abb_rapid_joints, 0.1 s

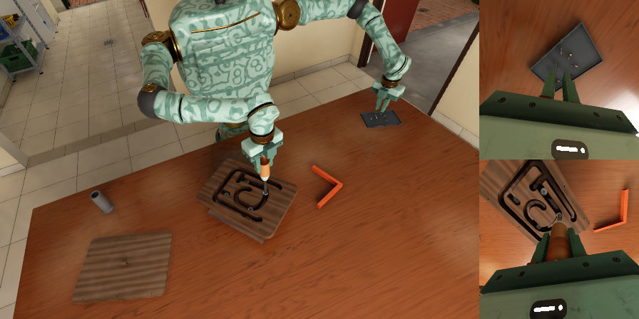R joints 98 18 -92 77 126 -108 83, 545 -75 225, 0 -1 -100, -20 98 -1, 34. L joints 22 86 -42 90 106 -73 -49, 357 569 61, 0 0 -100, 95 31 1, 15. Torso joints 317. Base. Camera 1014 -264 840, -64 16 -75, 37 92 -11
T_ROB_R: MoveAbsJ [98.5,17.6,-91.6,77.3,125.6,-108.1,82.6], vmax, fine, tool0;
T_ROB_R: g_MoveTo 34.2;
T_ROB_L: MoveAbsJ [22.3,86.3,-41.9,89.9,106.3,-73.5,-48.9], vmax, fine, tool0;
T_ROB_L: g_MoveTo 14.7;
Set_torso [317.4];
Set_base [0.0,0.0,0.0];

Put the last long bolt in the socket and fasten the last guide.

T_ROB_R: MoveAbsJ [98.0,17.7,-91.5,77.3,125.0,-107.6,82.3], vmax, fine, tool0;
T_ROB_R: g_MoveTo 24.4;
T_ROB_L: MoveAbsJ [23.1,86.4,-41.7,90.2,106.7,-74.8,-24.7], vmax, fine, tool0;
T_ROB_L: g_MoveTo 11.7;
